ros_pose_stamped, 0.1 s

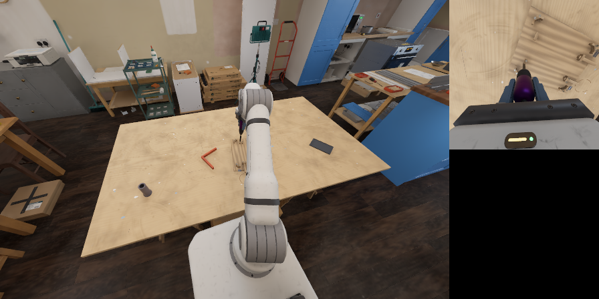R 716 -238 177, 0 0 -100, -98 -19 0, 35. Base. Head -19 48. Camera -1 125 824, 64 -21 -74, -32 -95 0
pose: {position: {x: 0.7161, y: -0.2375, z: 0.1769}, orientation: {x: -0.772, y: 0.636, z: -0.001, w: 0.001}}
gripper: {position: 0.0350}
base: {forward: 0.0000, left: 0.0000, turn_left: 0.000}
head: {pan: -0.324, tilt: 0.836}

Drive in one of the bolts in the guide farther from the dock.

pose: {position: {x: 0.7151, y: -0.2371, z: 0.1749}, orientation: {x: -0.772, y: 0.636, z: -0.002, w: 0.001}}
gripper: {position: 0.0003}
base: {forward: 0.0000, left: 0.0000, turn_left: 0.001}
head: {pan: -0.321, tilt: 0.836}
